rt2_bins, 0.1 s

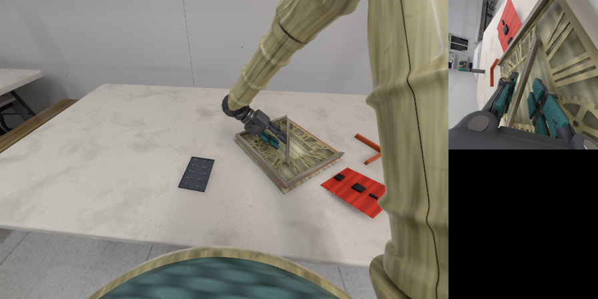R 656 -154 822, -13 -83 -55, 9 54 -84, 30. Base. Head 6 44. Camera 131 10 1263, 71 8 -70, 11 -99 0

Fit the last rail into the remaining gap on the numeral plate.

0 127 128 131 143 126 128 187 128 128 128 128 128
